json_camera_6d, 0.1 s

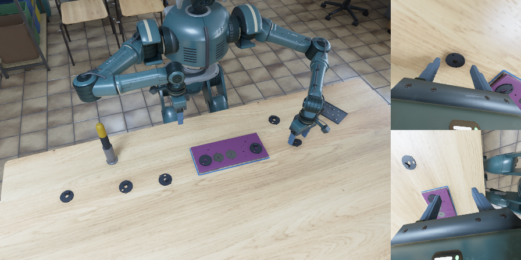R -69 -63 1162, 0 64 76, -26 -74 62, 72. L 445 35 1263, -1 64 77, -85 40 -34, 72. Base. Camera 1031, 1 -64 -77
{"right": {"position": [-0.069, -0.063, 1.162], "rotation": [-0.965, 0.200, -0.170, -0.263, -0.738, 0.622], "gripper": 0.072}, "left": {"position": [0.445, 0.035, 1.263], "rotation": [0.523, 0.660, -0.539, -0.852, 0.398, -0.340], "gripper": 0.072}, "base": [0.000, 0.000, 0.000]}

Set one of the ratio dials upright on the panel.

{"right": {"position": [-0.069, -0.063, 1.162], "rotation": [-0.965, 0.200, -0.170, -0.263, -0.738, 0.622], "gripper": 0.072}, "left": {"position": [0.446, 0.045, 1.277], "rotation": [0.530, 0.657, -0.536, -0.848, 0.403, -0.344], "gripper": 0.072}, "base": [0.000, 0.000, 0.000]}
